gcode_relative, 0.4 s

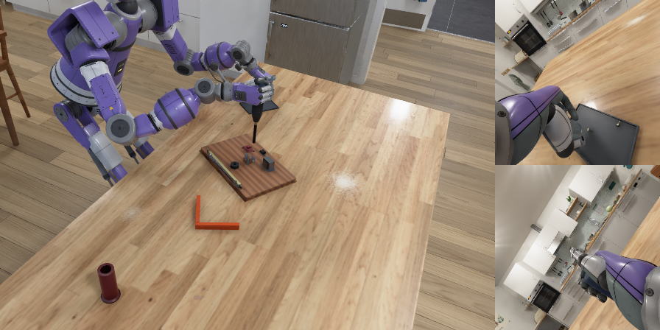R 660 -5 1076, 53 84 8, 84 -54 4, 0, tips 66 95 80, 22 39 78, 5 36 76, -11 34 74. L 492 361 801, 1 0 -100, -95 -30 -1, 1, tips 18 -35 106, 18 -59 108, 6 -43 74, -10 -40 66. Base. Camera 1054 -1205 1717, -28 74 -62, 91 41 8

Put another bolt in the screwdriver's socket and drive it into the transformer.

T2 G91 G1 X3.5 Y1.7 Z0.1 A0.4 B-1.5 C-24.3 S1.3
